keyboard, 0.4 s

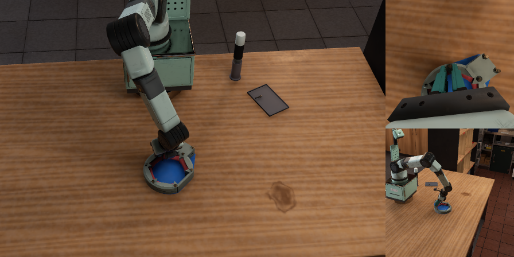R -51 1379 1109, -17 89 42, 92 -1 40, 15. Camera 1429, 3 75 66, 100 -4 0

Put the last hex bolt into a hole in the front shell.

> d2 r10 s1 z8
